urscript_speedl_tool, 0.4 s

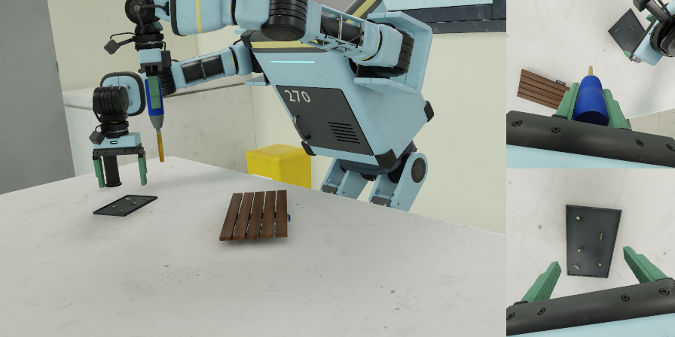R -365 386 1511, 0 100 1, -99 0 11, 100. L -238 178 1405, 0 100 0, -15 0 99, 36. Base. Camera 453, -2 24 97, 100 8 0

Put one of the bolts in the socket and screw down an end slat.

speedl(in_tool([0.003, -0.003, 0.007, 0.00, 0.00, 0.51]), a=5) # right
rq_move(118) # right
speedl(in_tool([0.000, 0.000, 0.000, 0.00, 0.00, 0.00]), a=5) # left
rq_move(255) # left
set_base([0.000, 0.000, 0.000])
